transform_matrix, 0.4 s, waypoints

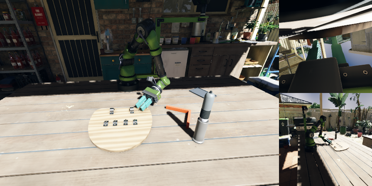R 330 68 35, 59 -71 -38, 77 64 1, 27. Camera 906 29 422, -88 5 -47, 7 100 -2
matrix: -0.242 0.767 0.594 0.330 0.297 0.641 -0.707 0.068 -0.924 0.006 -0.383 0.035; gripper: 0.027

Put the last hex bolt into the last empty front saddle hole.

matrix: -0.241 0.767 0.595 0.330 0.294 0.642 -0.708 0.068 -0.925 0.004 -0.381 0.035; gripper: 0.030
